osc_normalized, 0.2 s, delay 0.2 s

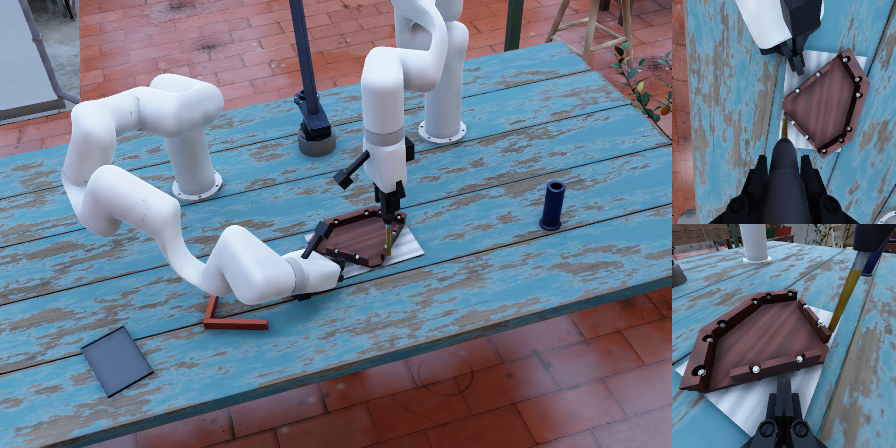R 480 -81 31, -48 71 -52, 83 56 0, 0. L 480 40 189, 1 1 -100, -98 -17 -1, 33. Camera 1536 -289 1113, -73 15 -67, 27 96 -7

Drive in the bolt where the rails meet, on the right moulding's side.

[0.000, 0.000, 0.000, 0.000, 0.000, 0.000, 1.00, -0.001, -0.001, -0.015, 0.000, 0.000, 0.000, 1.00]
